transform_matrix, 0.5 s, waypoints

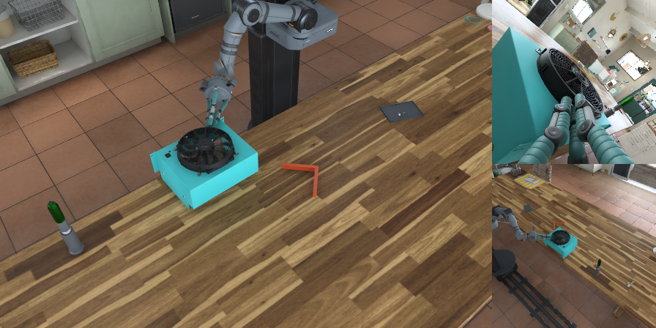R 376 -684 160, 71 -70 -11, 8 -8 99, 8. Base. Camera 1436 -1267 1205, -57 39 -72, 60 80 -4
matrix: 0.701 0.080 0.709 0.376 0.714 -0.075 -0.696 -0.684 -0.002 0.994 -0.110 0.160; gripper: 0.008
base: 0.000 0.000 0.000

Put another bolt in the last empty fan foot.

matrix: 0.701 0.081 0.708 0.376 0.713 -0.076 -0.697 -0.683 -0.003 0.994 -0.111 0.157; gripper: 0.006
